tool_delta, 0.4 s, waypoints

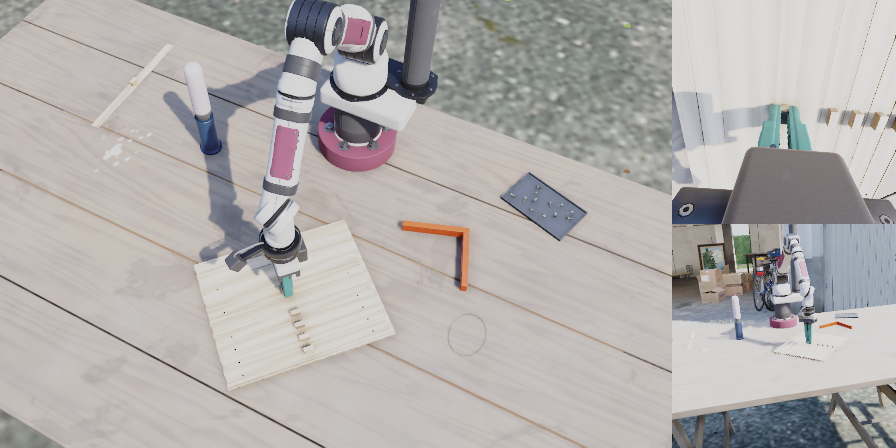R -91 1066 571, 0 100 0, 34 0 -94, 7. Camera 1091, 0 83 56, 100 0 0

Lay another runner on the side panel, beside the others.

R500500501500500500514
